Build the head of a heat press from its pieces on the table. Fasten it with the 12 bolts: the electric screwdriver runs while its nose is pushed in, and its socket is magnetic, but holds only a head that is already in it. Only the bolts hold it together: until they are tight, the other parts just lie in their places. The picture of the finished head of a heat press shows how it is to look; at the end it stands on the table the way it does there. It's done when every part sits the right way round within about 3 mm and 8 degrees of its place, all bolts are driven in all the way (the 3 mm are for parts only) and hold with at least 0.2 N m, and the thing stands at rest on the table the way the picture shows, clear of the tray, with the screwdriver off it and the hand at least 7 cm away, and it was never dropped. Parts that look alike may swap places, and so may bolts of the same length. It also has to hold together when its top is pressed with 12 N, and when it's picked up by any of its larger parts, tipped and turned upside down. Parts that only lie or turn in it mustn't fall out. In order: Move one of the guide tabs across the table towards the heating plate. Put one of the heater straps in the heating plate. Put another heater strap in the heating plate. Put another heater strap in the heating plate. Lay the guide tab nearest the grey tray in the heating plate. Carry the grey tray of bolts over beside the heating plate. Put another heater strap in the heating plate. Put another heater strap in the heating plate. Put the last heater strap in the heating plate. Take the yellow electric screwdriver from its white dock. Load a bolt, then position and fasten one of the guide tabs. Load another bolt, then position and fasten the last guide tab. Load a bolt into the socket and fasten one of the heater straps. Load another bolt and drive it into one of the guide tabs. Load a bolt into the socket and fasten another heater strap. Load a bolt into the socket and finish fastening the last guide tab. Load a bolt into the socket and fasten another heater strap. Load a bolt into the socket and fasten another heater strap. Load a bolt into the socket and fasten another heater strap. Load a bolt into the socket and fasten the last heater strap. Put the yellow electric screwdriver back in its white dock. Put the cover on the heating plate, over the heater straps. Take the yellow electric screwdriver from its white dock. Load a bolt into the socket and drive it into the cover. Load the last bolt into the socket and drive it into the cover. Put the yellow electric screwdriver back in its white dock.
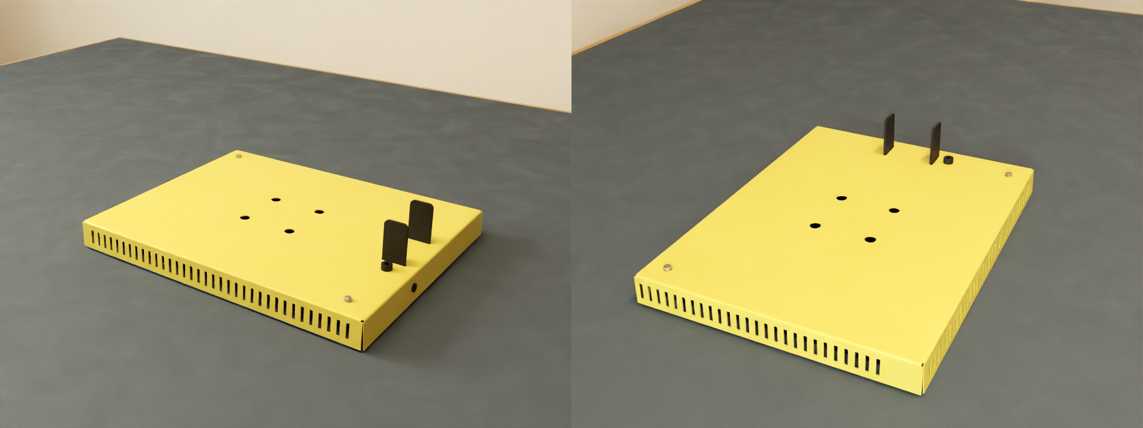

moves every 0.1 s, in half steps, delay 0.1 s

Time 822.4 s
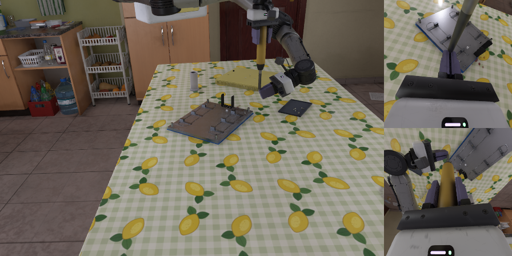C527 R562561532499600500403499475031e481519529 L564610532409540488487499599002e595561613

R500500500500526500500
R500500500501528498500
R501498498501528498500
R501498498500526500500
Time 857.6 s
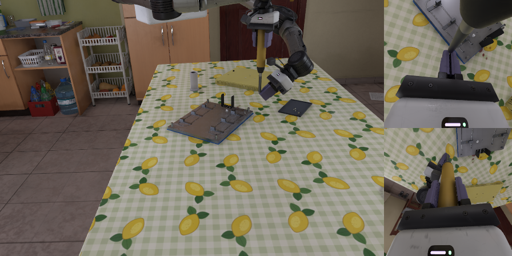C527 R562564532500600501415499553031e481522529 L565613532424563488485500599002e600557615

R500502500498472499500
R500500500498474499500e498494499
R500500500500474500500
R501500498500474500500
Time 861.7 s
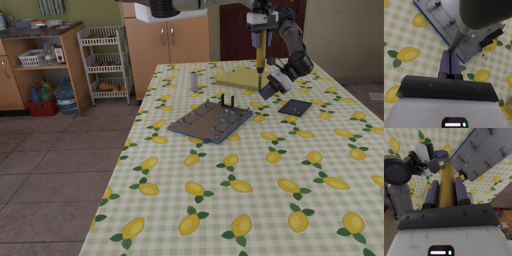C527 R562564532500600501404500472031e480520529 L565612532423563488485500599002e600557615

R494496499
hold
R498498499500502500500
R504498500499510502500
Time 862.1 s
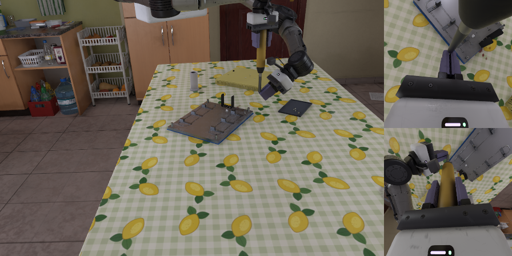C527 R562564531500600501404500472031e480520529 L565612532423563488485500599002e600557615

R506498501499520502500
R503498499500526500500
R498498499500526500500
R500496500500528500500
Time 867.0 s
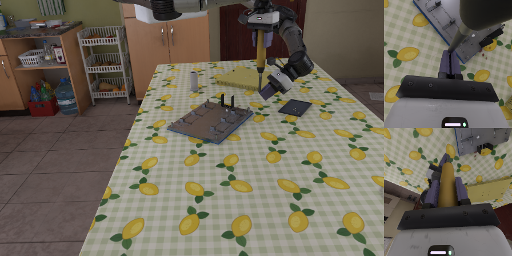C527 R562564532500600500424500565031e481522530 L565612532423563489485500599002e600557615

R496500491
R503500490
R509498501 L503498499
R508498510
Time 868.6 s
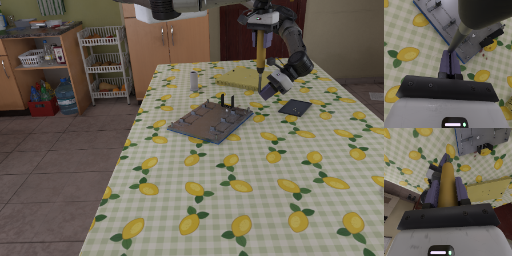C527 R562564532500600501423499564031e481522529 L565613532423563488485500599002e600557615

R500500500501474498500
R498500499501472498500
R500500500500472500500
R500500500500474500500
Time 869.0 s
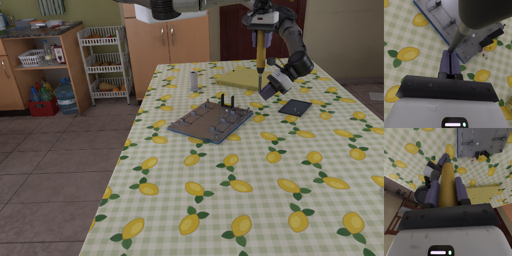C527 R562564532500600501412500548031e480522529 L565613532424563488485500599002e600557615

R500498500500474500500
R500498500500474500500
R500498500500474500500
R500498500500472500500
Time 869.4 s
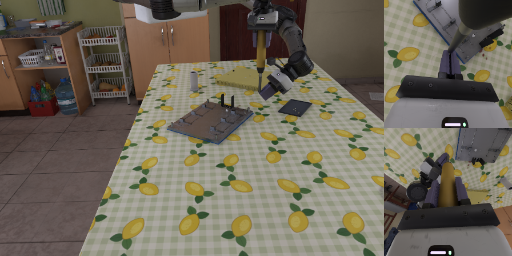C527 R562564532500600501405500531031e481522529 L565612532423563488485500599002e600557615

R501500498500472500500
R501500498500474500500
R500500500500474500500e500492500
R500498500500474500500
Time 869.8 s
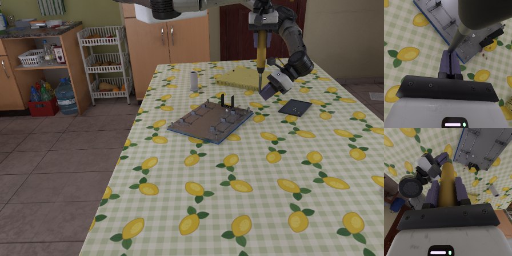C527 R562564531500600501401500512031e481522529 L565613532423563488485500599002e600557615

R498498499500472500500
R498500499500472500500
R500498500500474500500
R501498498500474500500
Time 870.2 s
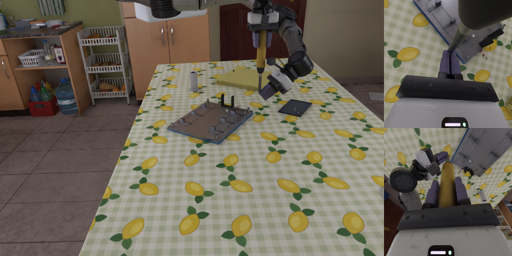C527 R562564531500600501400500492031e480520529 L565613532423563488485500599002e599556615

R501498498500474500500
R500500500500474500500
R500500500500484500500
R500498500
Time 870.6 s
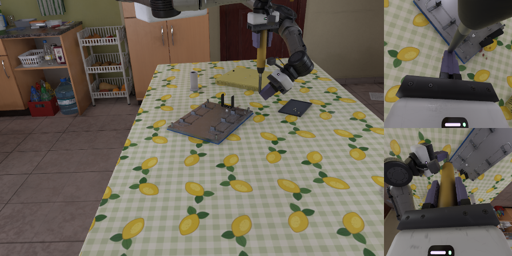C527 R562564531499600501404500474031e480520529 L565613532423563488485500599000e600556615

hold
hold
R501498498500500500500
hold
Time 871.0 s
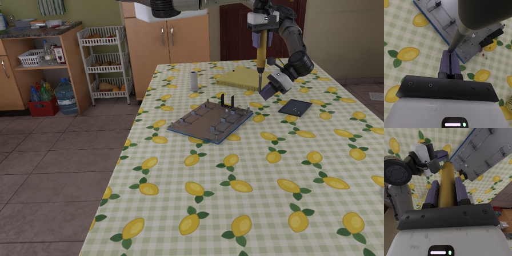C527 R562564531499600501404500473031e480520529 L565612532423563488485500599002e600556615

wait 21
R501500503
R500500507
R502500504
R501500494
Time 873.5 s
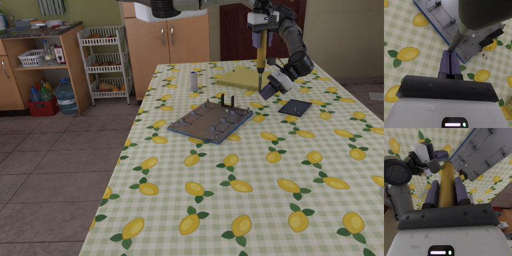C527 R562564531499600501404500473031e481520529 L565613532423563489485500599002e599556615

hold
R496500502
R496500507
R501500503
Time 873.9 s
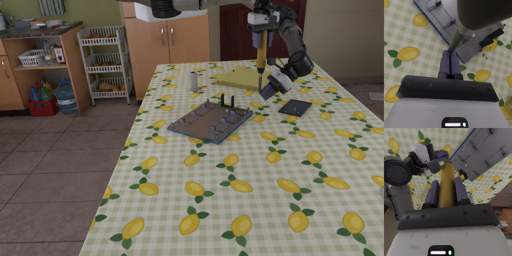C527 R562564531499600501404500473031e480521529 L565613532423563489485500599002e599556615

R504498498502506501500
R504498498500516500500
R501498498500524500500
R500500500500526500500
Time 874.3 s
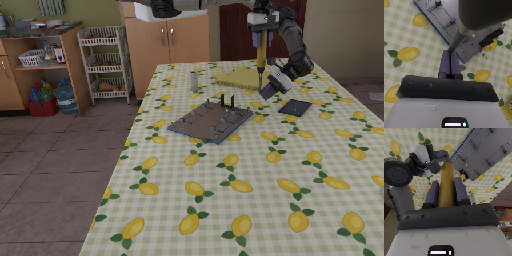C527 R562564531499600501403499478031e481521530 L565612532423563488485500599000e600556615

R500500500500526500500
R502500501500526500500
R501500498501528498500
R500500500500528500500
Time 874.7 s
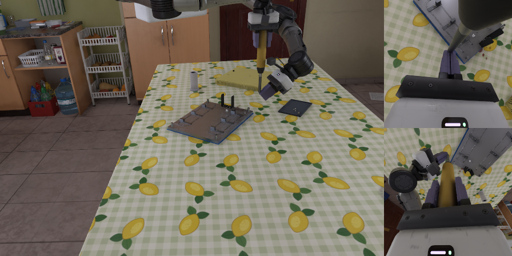C527 R562564532499600501400499494031e481521530 L565612532423563489485500599000e599556615

R500498500500526500500
R502498501500526500500
R503498499501526498500
R503498499501528498500
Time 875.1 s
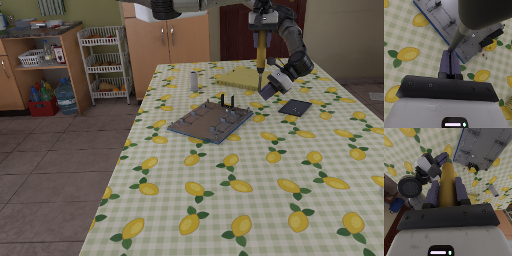C527 R562564532499600501401499516031e481522530 L565612532423563489485500599002e599556615

R501498498501528498500
R500498500498526499500e498496499
R500500500498526499500
R501500498500526500500
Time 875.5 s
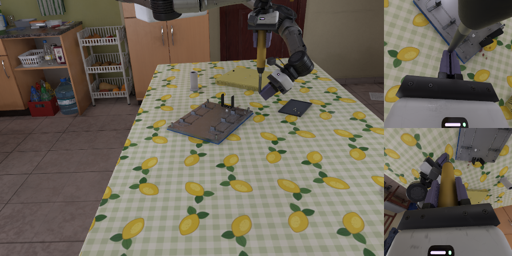C527 R562564532500600501406499535031e481522530 L565612532423563489485500599002e599556615

R503500499501528498500
R502498501501526498500
R502498501501526498500
R500500500501526498500
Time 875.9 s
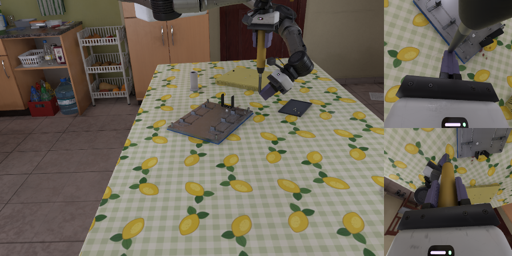C527 R562564532500600501415499553031e481522530 L565612532423563489485500599000e599556615

R501500498501522498500
hold
hold
hold
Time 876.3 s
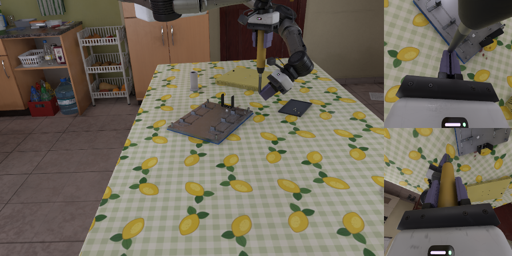C527 R562564532500600501424499564031e481523530 L565613532423563488485500599002e599556615

hold
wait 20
R504498500
R508498502
R503498502
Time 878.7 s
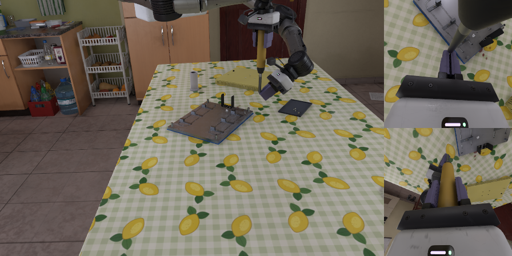C527 R562564532499600501423499564031e481523530 L565612532423563488485500599002e599556615

R493500503
R489500498
R492500493
R503500495
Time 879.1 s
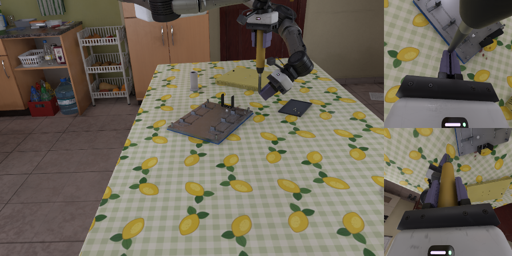C527 R561564532501600501423500564031e480523529 L565613532423563489485500599002e599556615

R513500498
R508500502
R497500505
R490500501
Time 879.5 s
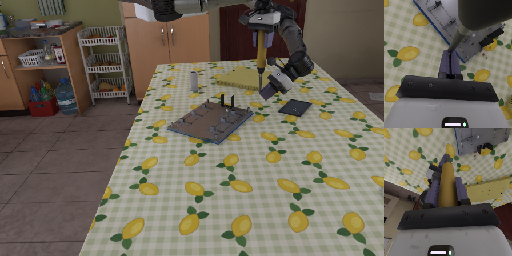C527 R562564532500600501423499564031e482523530 L565613532424563488485500599002e599556615

R493500496
R503500495
R512500496
R509498501
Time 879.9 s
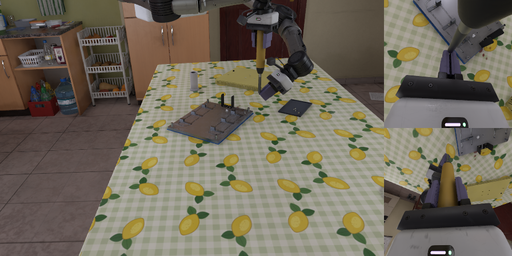C527 R562564531500600502423499564031e480523530 L565613532424563488485500599002e599556615

R499498506e496494495
R495498504
R498498499
R504498498500492500500
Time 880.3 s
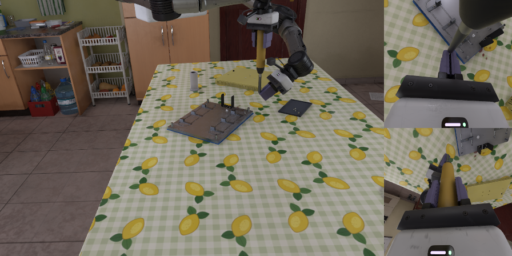C527 R561564532500600501423500564031e480522530 L565613532423563488485500599002e599556615

R503498499500482500500
R500500500501476498500
R498500499501474498500
R501500498500472500500
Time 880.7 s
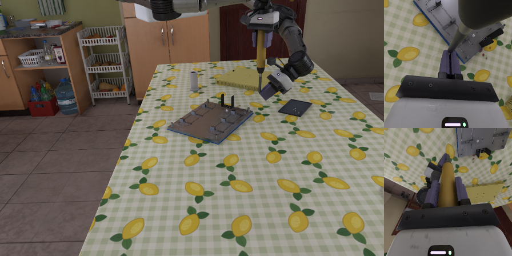C527 R562564532500600501416499554031e481522530 L565613532423563488485500599002e599556615

R503498499500472500500
R503498499500472500500
R500500500499474497500
R500500500499474497500
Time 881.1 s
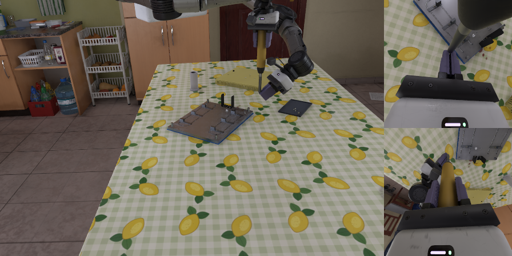C527 R562564531499600501408499538031e481522530 L565612532423563488485500599002e599556615

R500500500500474500500
R501498498500472500500
R501498498500472500500
R500500500501474498500
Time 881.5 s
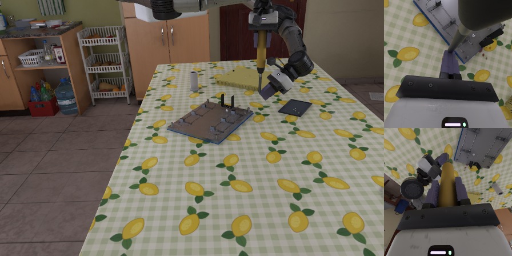C527 R562564531499600501401499517031e481522530 L565612532424563488485500599000e599556615

R500500500500474500500
R500498500500474500500
R500498500500474500500
R500498500501474498500e499492497
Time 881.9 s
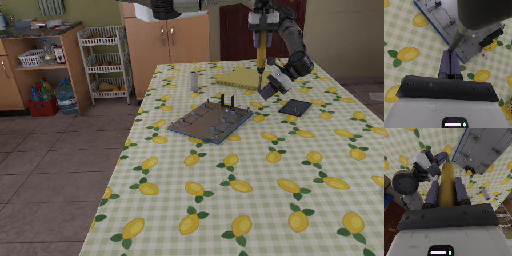C527 R562564531499600501400499498031e481522530 L565612532423563488485500599002e599556615

R500500500500472500500
R500498500500472500500
R500498500500474500500
R500498500500482500500
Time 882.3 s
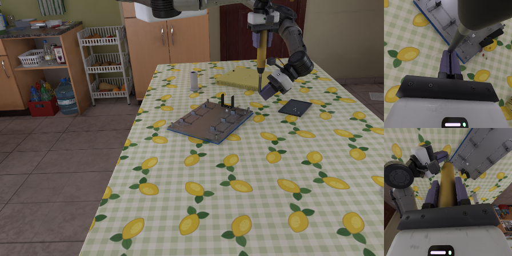C527 R562564531499600501402499478031e481521530 L565612532423563488485500599002e599556615

R500498500500492500500
hold
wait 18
R500494500
R500490500
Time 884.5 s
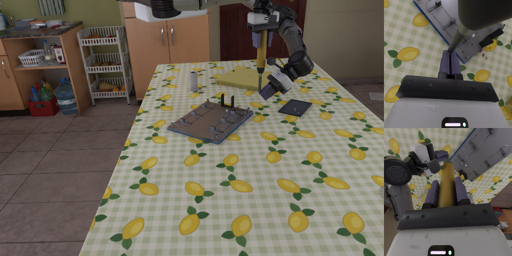C527 R562564531499600501404499473031e481521529 L565612532423563488485500599002e599556615

R498482499
R498478499
R500482500
R502490501
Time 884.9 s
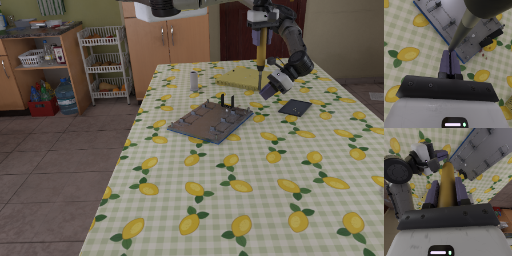C527 R562562531499600501404500473031e480519529 L565612532423563488485500599002e600556615

hold
L500502500
hold
hold
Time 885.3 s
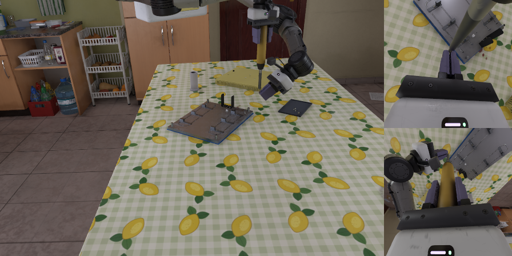C527 R562560531499600501404499473031e481519529 L565612532423563488485500599002e599556615

hold
hold
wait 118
R501506498
R503516499
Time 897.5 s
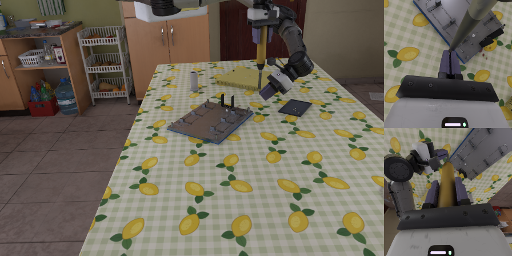C527 R562560531499600501404499473031e481519529 L565613532423563488485500599002e599556615

R503516499
R503510499 L500498500
R503504499
R500502500
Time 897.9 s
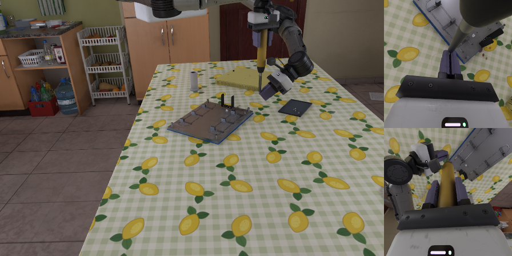C527 R562563531499600501404499473031e481521530 L565613532423563488485500599002e599556615

R500502500
R500502500
hold
hold
hold
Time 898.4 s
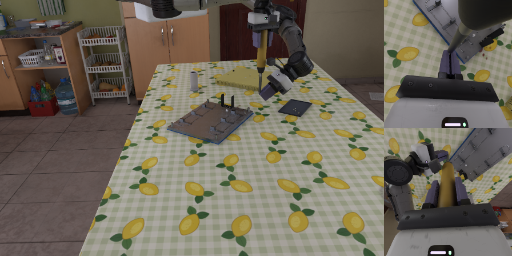C527 R562564531499600501404499473031e481521530 L565613532424564489485500599002e599556615

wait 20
R499502502
R499504506
R498504503
R501502494
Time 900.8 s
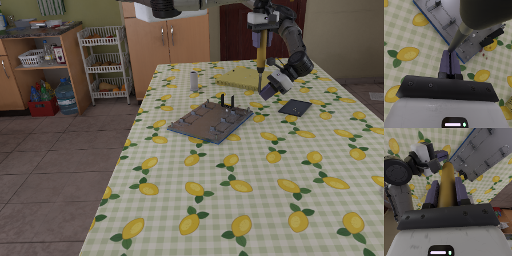C527 R562564532499600500404499473031e481521530 L565613532424563489485500599002e599556615

R502500492
R505502503
R505502510
R501502505
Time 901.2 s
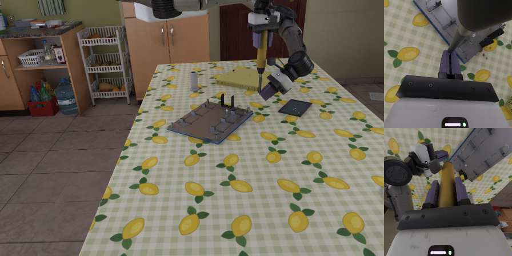C527 R562564532498600500404498473031e481521530 L565613532424563489485500599002e599556615

R499500497502504497500
R499500495502514497500
R501500498501524498500
R503502499501528498500
